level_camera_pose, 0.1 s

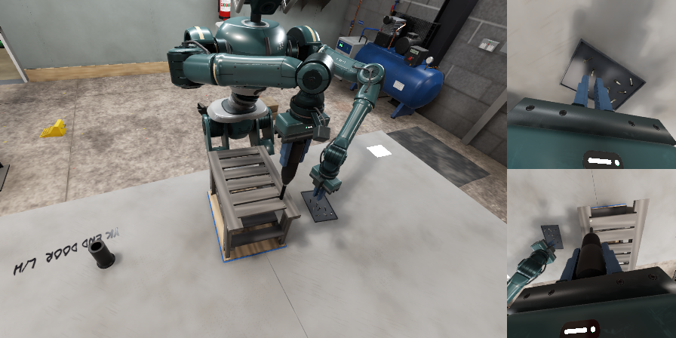R 133 376 443, 0 100 -1, -91 0 -42, 37. L 327 703 616, 0 100 0, 52 -1 -85, 12. Base. Camera 735, 7 69 72, 99 -10 0
R533594361500600499409500458037 L582676404500600500552499415012 B500500500

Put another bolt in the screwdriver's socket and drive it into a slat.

R533595361500600500409500458000 L582676404500600500552500415012
